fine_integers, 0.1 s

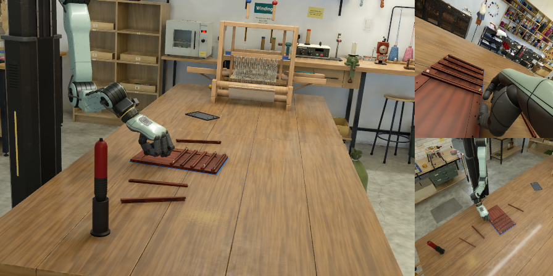R 562 -265 29, 16 15 -98, 98 -18 13, 3, tips 22 40 128, 24 72 130, 8 52 89, -13 48 79. Base. Camera 1140 -1741 566, -26 93 -28, 96 29 7
56153,-26492,2916,-23752,-20047,-3414,265,2186,4045,12824,2437,7232,13012,827,5208,8896,-1330,4822,7924,0,0,0

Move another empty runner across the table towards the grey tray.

56188,-26628,2905,-23798,-19891,-3356,349,2186,3945,12824,2337,7332,13012,826,5284,8838,-1334,4857,7852,23,0,1
